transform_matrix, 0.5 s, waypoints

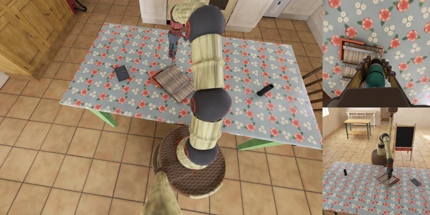R 716 -150 925, 0 1 -100, 60 -80 0, 34. Base. Camera 35 171 1623, 38 -13 -92, -31 -95 0
matrix: 0.797 0.604 0.005 0.716 0.604 -0.797 0.007 -0.150 0.008 -0.003 -1.000 0.925; gripper: 0.034
base: 0.000 0.000 0.000

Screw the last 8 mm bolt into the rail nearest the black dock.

matrix: 0.801 0.598 0.000 0.716 0.598 -0.801 0.005 -0.149 0.003 -0.004 -1.000 0.921; gripper: 0.001
